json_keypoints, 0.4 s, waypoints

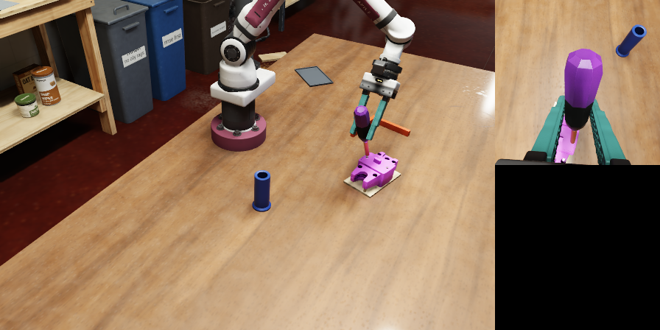R 390 -46 934, -5 -50 -86, -100 10 0, 32. Camera 630 -968 1528, -42 68 -61, 85 53 0
{"arm": {"points": [395.7, 13.7, 1037.6, 415.7, -48.9, 933.9, 363.8, -44.0, 934.0]}}

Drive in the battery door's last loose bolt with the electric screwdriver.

{"arm": {"points": [395.2, 14.4, 1048.7, 399.4, -47.0, 945.1, 379.0, -45.0, 945.1]}}
